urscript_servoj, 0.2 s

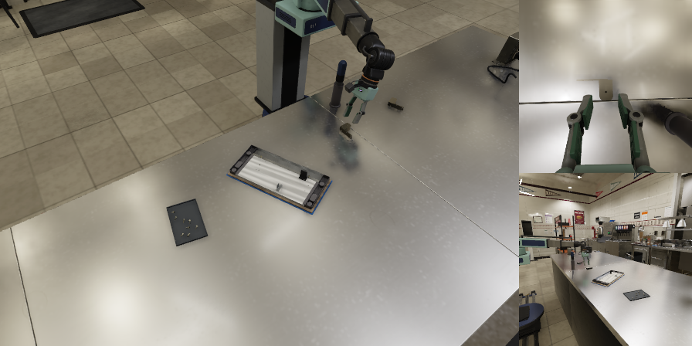R joints 20 87 113 113 -19 -80 71, 696 -309 818, 1 -35 -94, -100 -2 0, 39. Torso joints 580. Base. Camera 1376 -1156 1647, -56 36 -74, 54 84 -1
servoj([0.3451, 1.5143, 0.113, 0.113, -0.3280, -1.3928, 1.2444])
rq_move(152)
set_torso([0.580])
set_base([0.000, 0.000, 0.0000])

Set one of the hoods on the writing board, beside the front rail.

servoj([0.3475, 1.5092, 0.113, 0.113, -0.3280, -1.3873, 1.2440])
rq_move(144)
